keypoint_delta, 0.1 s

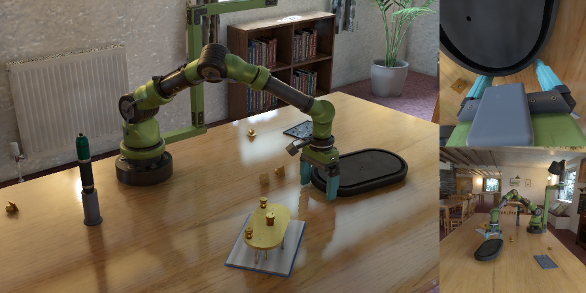R 257 700 1250, 0 100 0, 54 0 -84, 94. Camera 718, -1 42 91, 100 2 0

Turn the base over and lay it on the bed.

R500500499502501499504499500
